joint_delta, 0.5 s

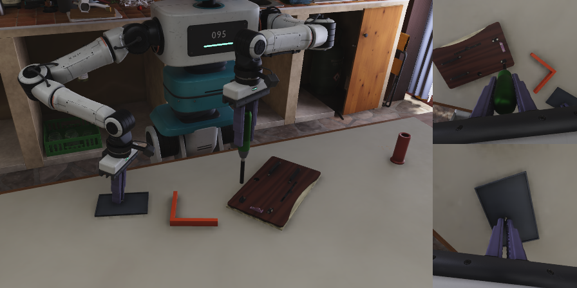R joints 15 75 -34 122 -113 90 -7, 304 -390 17, -10 -10 -99, 72 -69 0, 7. L joints 99 -1 -87 73 -82 96 94, 457 -64 227, 0 0 -100, 34 -94 0, 32. Torso joints 338. Base. Camera 1269 -531 774, -77 37 -52, 42 91 2

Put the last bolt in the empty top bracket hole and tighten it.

R504505504506509506502493 L501500501500501501500468 B500500500
